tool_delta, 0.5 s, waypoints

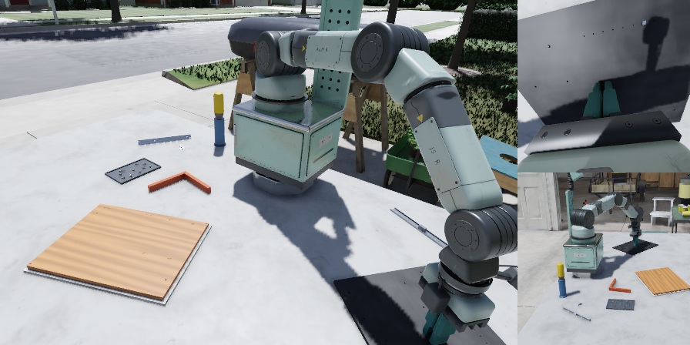R 322 505 360, 0 100 1, 22 1 -97, 7. Camera 527, 1 48 88, 100 -3 0

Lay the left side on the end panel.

R491494474500500503493
